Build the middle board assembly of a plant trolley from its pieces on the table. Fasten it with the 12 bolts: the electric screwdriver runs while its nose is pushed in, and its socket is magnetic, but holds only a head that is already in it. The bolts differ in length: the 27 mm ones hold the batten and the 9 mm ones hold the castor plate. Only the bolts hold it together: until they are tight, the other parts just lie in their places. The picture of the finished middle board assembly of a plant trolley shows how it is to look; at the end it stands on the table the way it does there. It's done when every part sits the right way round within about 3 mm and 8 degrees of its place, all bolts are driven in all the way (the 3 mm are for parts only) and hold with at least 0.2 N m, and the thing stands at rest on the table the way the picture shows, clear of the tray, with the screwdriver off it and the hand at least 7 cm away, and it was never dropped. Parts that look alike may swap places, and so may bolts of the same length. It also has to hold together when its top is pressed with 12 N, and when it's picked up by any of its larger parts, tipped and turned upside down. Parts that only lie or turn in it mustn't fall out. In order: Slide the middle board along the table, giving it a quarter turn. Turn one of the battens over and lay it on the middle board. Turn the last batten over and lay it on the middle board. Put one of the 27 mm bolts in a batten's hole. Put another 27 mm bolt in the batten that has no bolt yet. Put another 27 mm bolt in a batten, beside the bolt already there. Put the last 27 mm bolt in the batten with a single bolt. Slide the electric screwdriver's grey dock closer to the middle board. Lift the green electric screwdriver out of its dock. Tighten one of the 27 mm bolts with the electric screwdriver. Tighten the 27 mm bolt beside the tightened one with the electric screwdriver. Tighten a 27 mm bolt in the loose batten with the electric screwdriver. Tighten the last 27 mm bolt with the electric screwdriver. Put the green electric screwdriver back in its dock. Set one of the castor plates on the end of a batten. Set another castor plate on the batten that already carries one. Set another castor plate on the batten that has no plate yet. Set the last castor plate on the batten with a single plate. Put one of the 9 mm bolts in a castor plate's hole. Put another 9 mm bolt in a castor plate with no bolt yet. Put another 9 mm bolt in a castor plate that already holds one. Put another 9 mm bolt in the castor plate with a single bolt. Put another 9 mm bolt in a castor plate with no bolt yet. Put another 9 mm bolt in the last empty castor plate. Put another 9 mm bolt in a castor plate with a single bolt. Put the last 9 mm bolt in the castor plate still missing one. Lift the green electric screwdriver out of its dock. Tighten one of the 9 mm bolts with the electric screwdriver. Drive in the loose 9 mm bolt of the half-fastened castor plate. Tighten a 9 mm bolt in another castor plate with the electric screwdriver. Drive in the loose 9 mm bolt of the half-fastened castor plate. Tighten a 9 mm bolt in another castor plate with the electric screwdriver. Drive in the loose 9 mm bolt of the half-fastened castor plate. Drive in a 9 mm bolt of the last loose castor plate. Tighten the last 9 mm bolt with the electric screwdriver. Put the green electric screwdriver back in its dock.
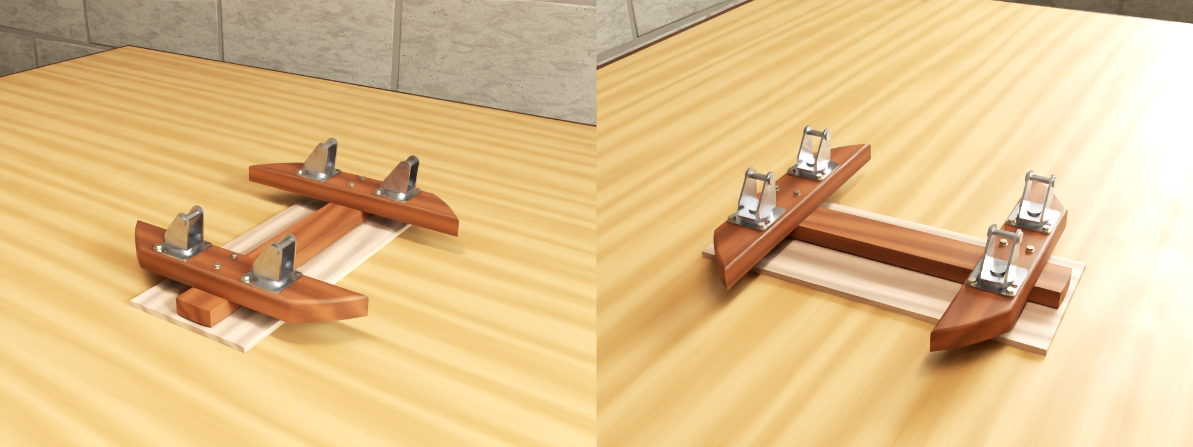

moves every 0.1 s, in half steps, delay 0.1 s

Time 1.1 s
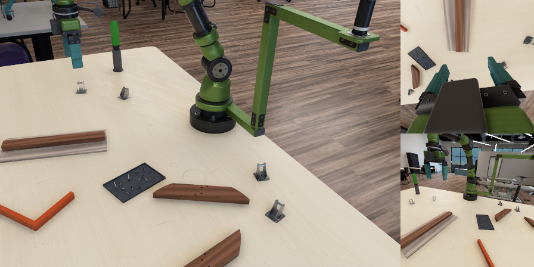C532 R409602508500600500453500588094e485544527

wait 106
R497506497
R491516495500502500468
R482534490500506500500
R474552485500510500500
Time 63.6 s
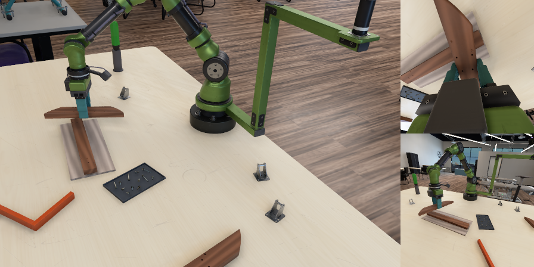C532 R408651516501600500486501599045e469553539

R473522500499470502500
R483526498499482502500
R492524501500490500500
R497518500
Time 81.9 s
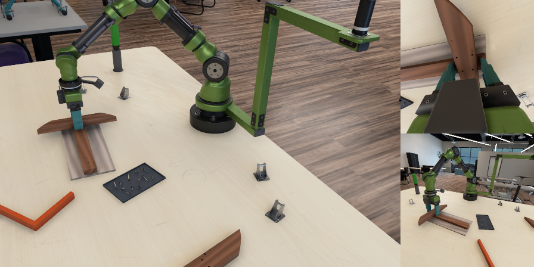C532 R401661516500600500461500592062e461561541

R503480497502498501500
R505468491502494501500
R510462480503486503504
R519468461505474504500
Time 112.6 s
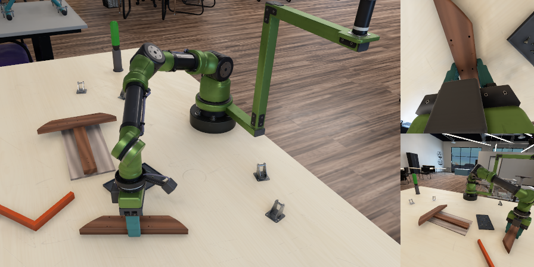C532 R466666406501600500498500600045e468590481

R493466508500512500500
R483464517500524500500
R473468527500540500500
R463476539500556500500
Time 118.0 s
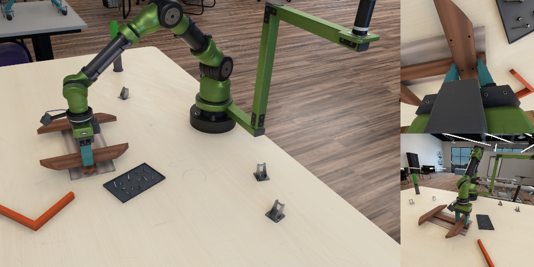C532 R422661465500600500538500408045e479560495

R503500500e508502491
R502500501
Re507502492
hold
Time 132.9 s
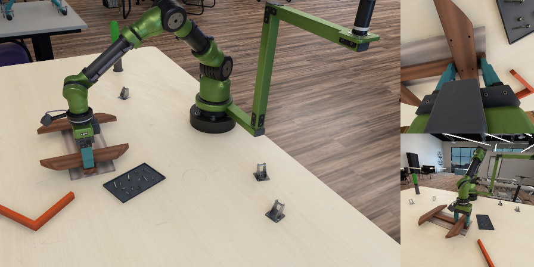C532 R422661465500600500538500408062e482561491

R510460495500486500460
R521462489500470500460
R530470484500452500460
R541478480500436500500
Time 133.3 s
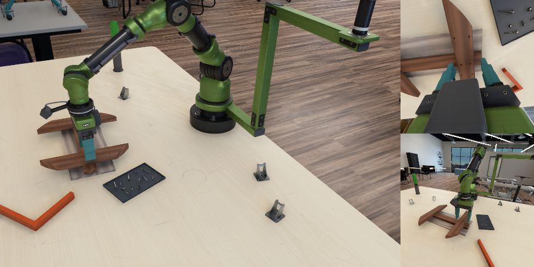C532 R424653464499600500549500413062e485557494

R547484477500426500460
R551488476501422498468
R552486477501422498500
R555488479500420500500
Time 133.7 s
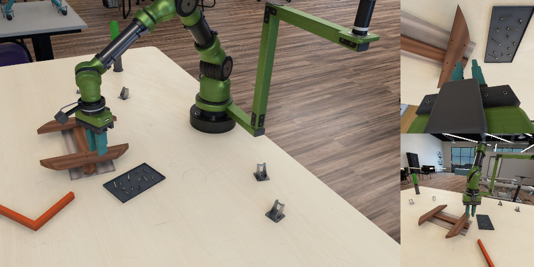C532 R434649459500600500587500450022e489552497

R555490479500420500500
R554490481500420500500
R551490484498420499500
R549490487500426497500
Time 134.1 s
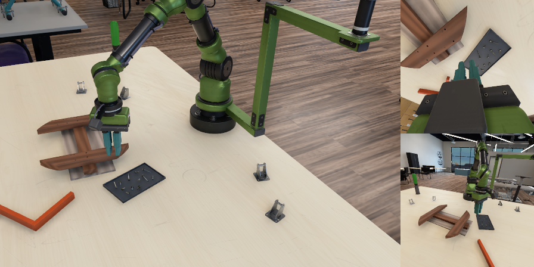C532 R446647454499600500600501509013e494548501

R545490489501432498500
R540492490500442500500
R531492492500452500500
R521494497500466500500
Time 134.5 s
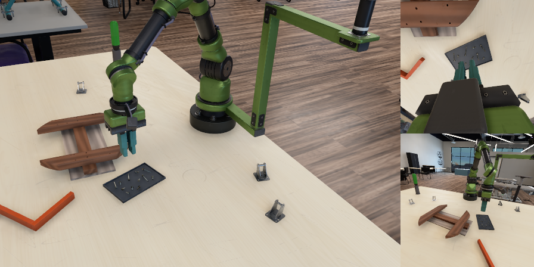C532 R456645452500600499582500557013e496546504

R513496498500480500500
R506498500
R503500500501498498500
hold
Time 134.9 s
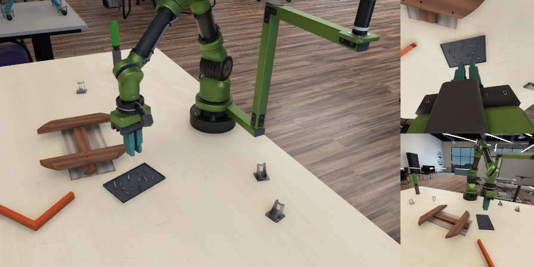C532 R459644451500600500571501571013e497545505

hold
hold
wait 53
R500500500500506500500
R501500498500514500497
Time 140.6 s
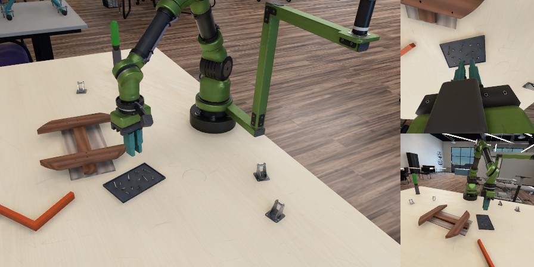C532 R460644451500600500570500571013e497545505

R503502497500526500507
R502502494500538500500
R502502491499552502500
R505504488499564502500
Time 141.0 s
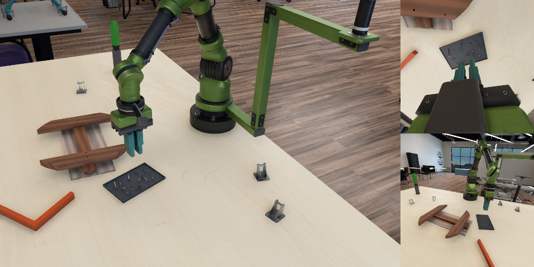C532 R460644451500600500583500556013e498545504

R506508490500566500500
R505510491500560500500
R504516493500550500500
R502524494500540500500
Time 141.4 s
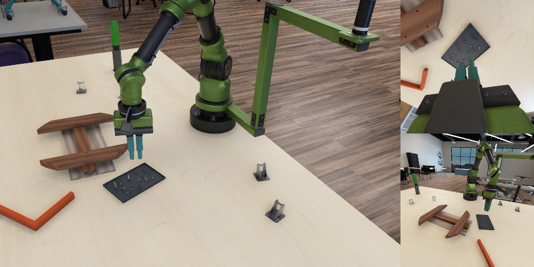C532 R461646448500600500599500512010e500546501

R501530496500526500500
R501532496500514500500
R500524497500508500500
R500516500
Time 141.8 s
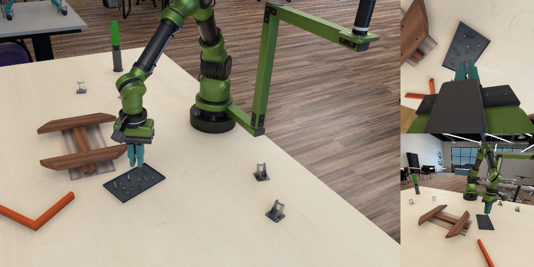C532 R461652447500600500600500491010e499548497

R500508500
hold
hold
hold
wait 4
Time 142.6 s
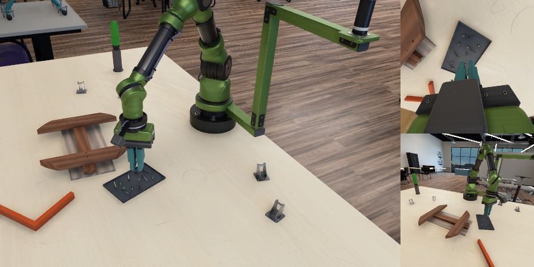C532 R462654447500600500599500489010e499549496

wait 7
R500502500
R500508500
R502518501
R502532501
R500540500
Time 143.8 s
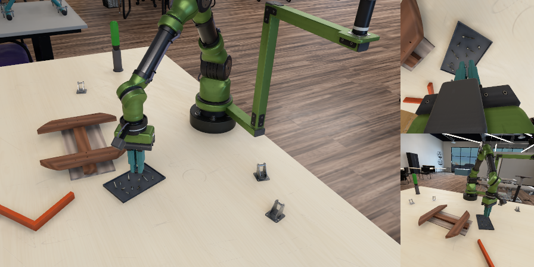C532 R462657447500600500599500489010e498550496

R500540500
R500534500
R500526500
R500518500
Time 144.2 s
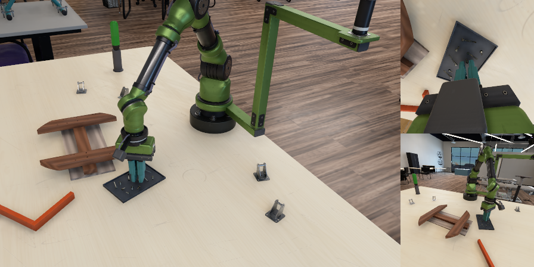C532 R462665447500600500599500489010e496553492

R500510500
R500506500
hold
hold
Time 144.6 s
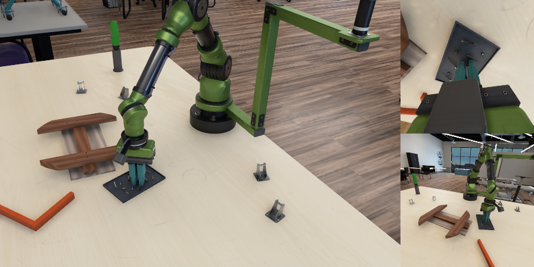C532 R462667447500600500599500489010e496554490

R500502500500500500490
hold
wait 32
R502500501
R503492500
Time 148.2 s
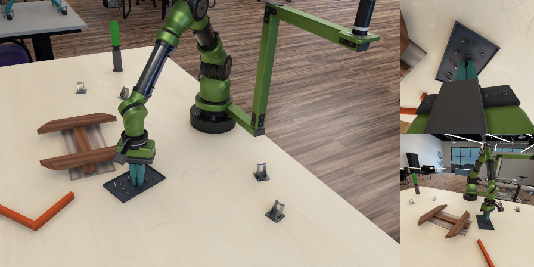C532 R462667447500600500599500489006e496554490

R501482498
R500466500
R499454502
R498468506
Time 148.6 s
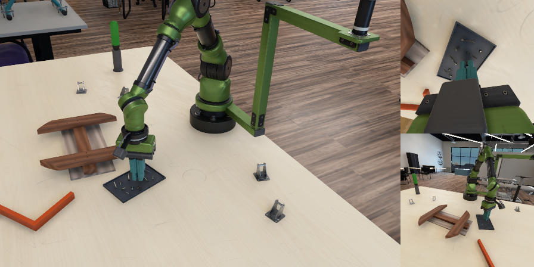C532 R462661447500600500599500489006e497552492

R496492507
R498518506
R500532503
R499534502
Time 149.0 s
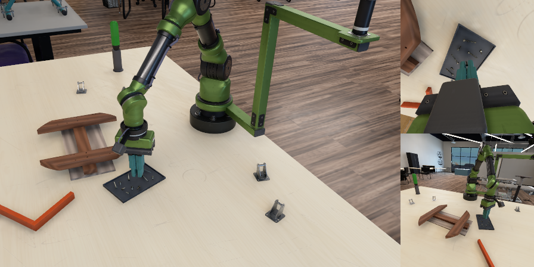C532 R461661448500600500599500489006e497551494

R499528502
R500518500
R500510500499500502514
R500504500500500500504
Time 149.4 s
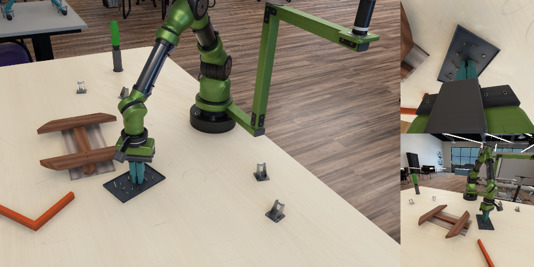C532 R461666449500600500599500489006e496554491

R500500500
hold
hold
hold
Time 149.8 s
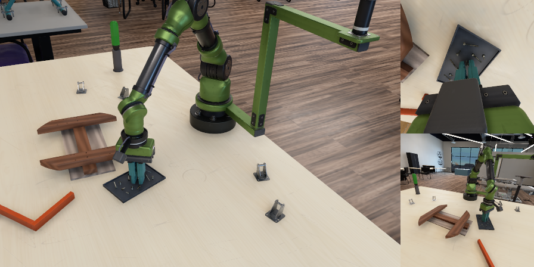C532 R461667449500600500599500489010e496554491

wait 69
R500496500
R500488500
R499476502500496500500
R499462504499492502500
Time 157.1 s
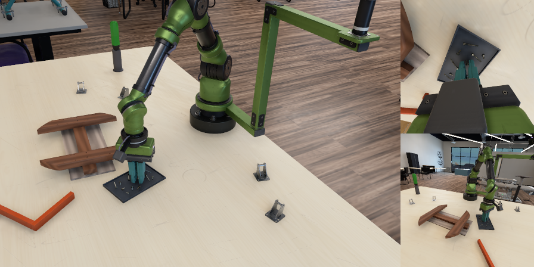C532 R461666449500600500599500489010e496553491

R499456504500482500500
R500462506500464500500
R499470507500446500500
R499480510500432500500
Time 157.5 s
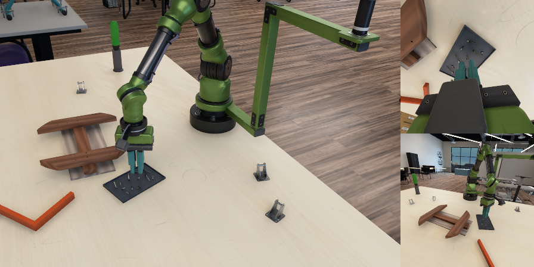C532 R461657450500600499600500505010e498549497

R499484510500424500500
R498486511501422498500
R498486511501422498500e485492524
R498486511500422500500
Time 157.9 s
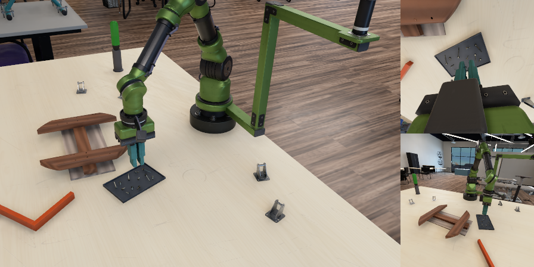C532 R461653452500600500582500557010e496547502

R499486510500420500500
R499486510500420500500
R498486511500422500500
R499486513500422500500
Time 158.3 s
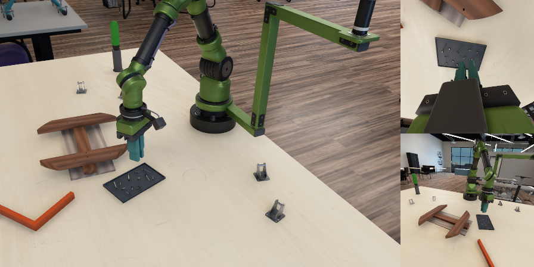C532 R460650454500600500536501593010e494545507

R499488513500422500500
R498488511500422500500
R498494511500428500500
R499504510501440498500
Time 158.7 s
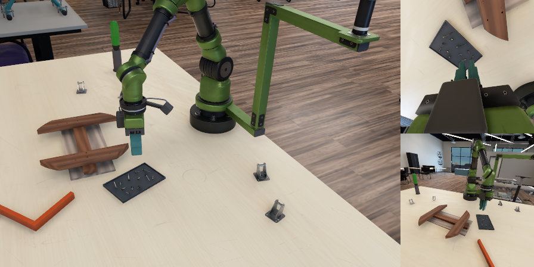C532 R460647457500600499477501597010e493544511

R500516506501454498500
R499526502500470500500
R499528502500482500500
R499524502
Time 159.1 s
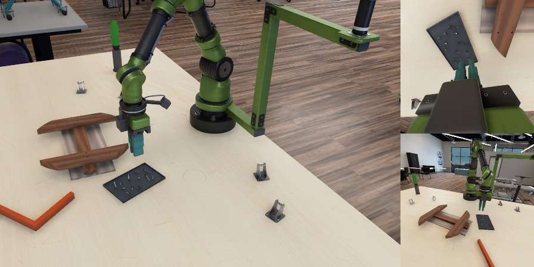C532 R460650458500600499444501583010e491545511

R500516500
hold
R502502501
hold
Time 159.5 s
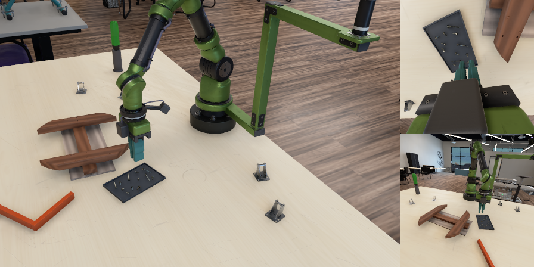C532 R460654458501600500442501581010e489546510

R500500500
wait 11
R500502500
R500508500
R500518500
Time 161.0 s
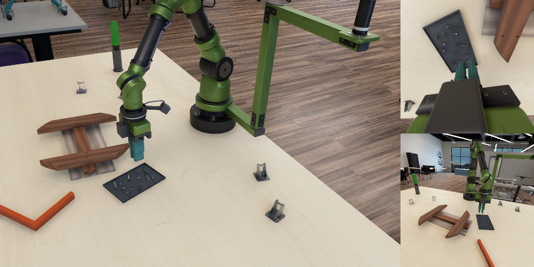C532 R460654458501600500442501581010e489546510

R497530500
R497538500
R502540501
R503536500
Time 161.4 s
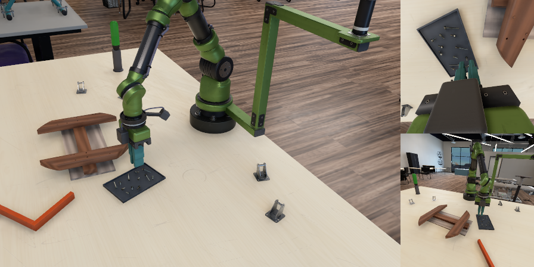C532 R460660459501600500442500581010e487548507

R502528501
R502520501
R500510500
R500506500
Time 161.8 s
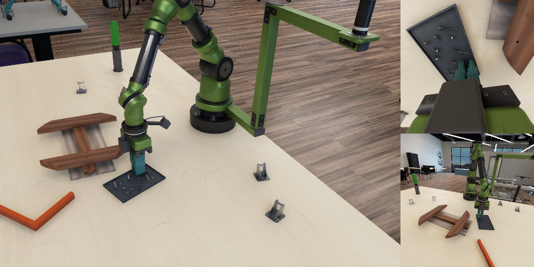C532 R460666459501600500442501581010e484551504

hold
R500502500500500500490
hold
hold
hold
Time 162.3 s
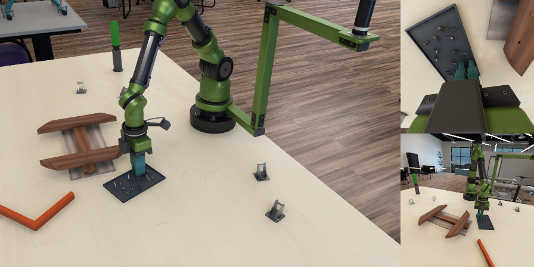C532 R460667459500600500442500582006e484551504

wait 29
R500500500
R500492500
R500480500
R501460498
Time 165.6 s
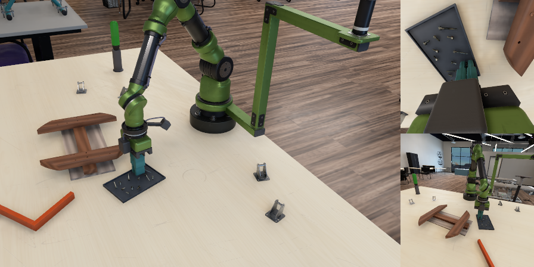C532 R460666459501600500442501581006e484551504

R505454497
R511474494
R511500494
R507522498
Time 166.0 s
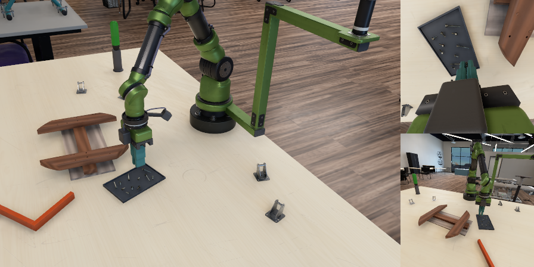C532 R461659458501600500442501581006e488548507

R503534500
R503532500
R500524500
R500516500
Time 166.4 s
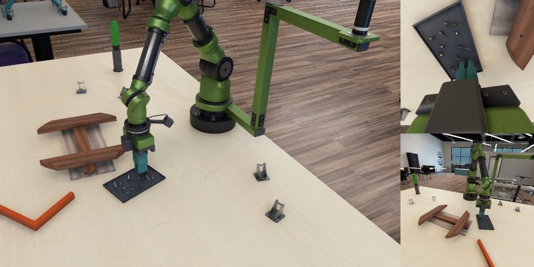C532 R462665458501600500442501581006e486550504

R502512501500500500514
R502512501500500500504
hold
hold
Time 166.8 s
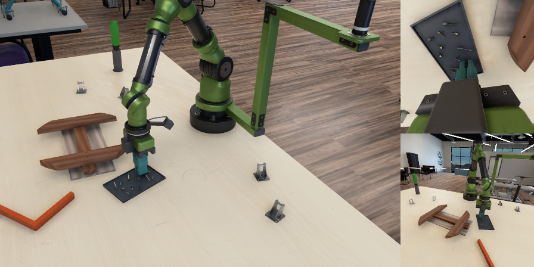C532 R462665457500600500442500581006e486550504

hold
hold
hold
hold
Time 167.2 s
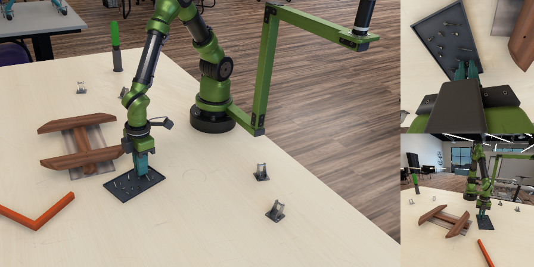C532 R462665457500600501442500581010e486550504

hold
hold
hold
hold
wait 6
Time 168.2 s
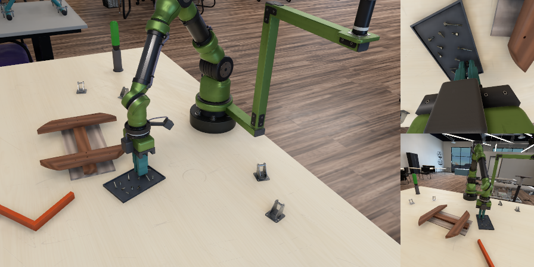C532 R462665457500600500442500581010e486550504

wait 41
R500510503
R500506503
R499498502
R497488500
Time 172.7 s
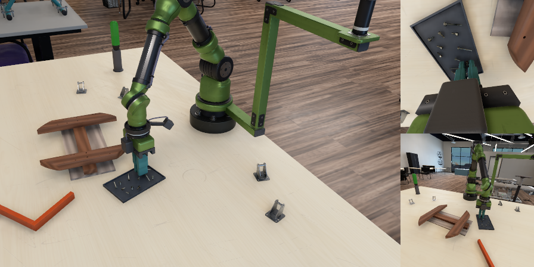C532 R462665457500600501442500581010e486550504

R496474499
R493462496
R493460496
R494464495
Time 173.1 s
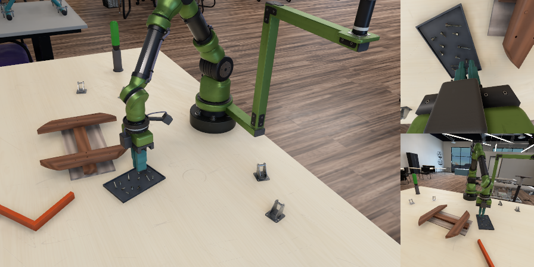C532 R461660457501600500442500581010e487548506

R495474496
R498484499
R500492500
R498496499
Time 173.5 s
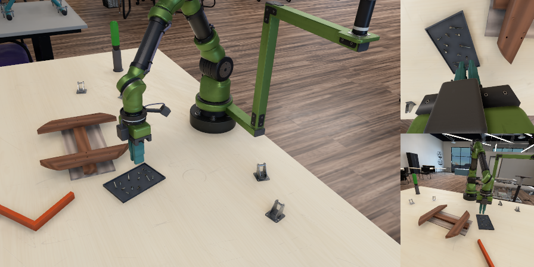C532 R460654457501600500442500581010e489547508

hold
R500500500
hold
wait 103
R500500500500504500500
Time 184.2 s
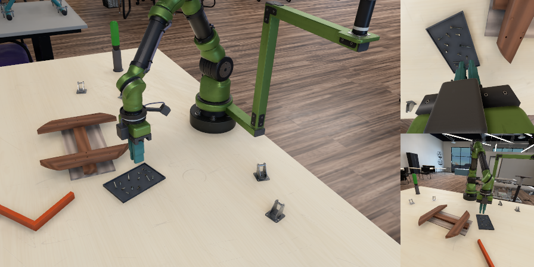C532 R460654457501600500442500581010e489547508

R500500500500512500500
R497500500500528500503
R493502499500544500500
R491504498500560500500
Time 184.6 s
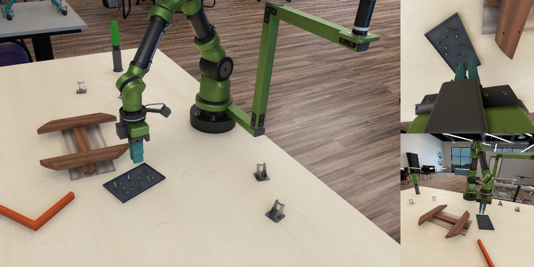C532 R460654457501600500455500589010e490547508

R493504499500572500500
R492504501502578501500
R489504501502580501500
R490504499500580500500
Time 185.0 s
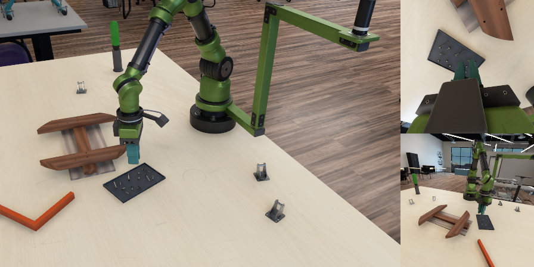C532 R458655456500600500508499600013e491547505

R490506499500580500500
R492506501502580501500e502504491
R492504501500580503500
R490502499499578502500
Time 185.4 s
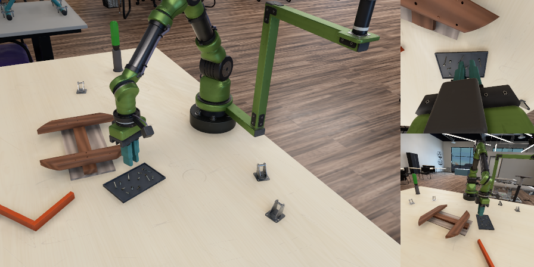C532 R456656456500600501564499577013e492548503

R490502499500572500500
R492502501500562500500
R494502500500548500500
R494502500500534500500
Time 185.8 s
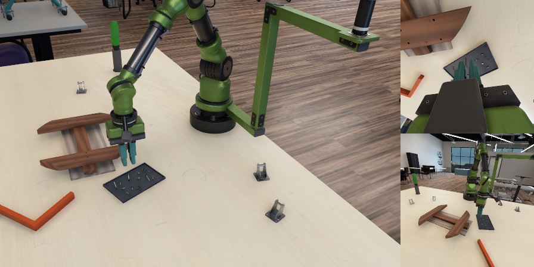C532 R454656456500600500593500536013e493549500

R497500500500522500500
R498500499500512500500
hold
R500500500
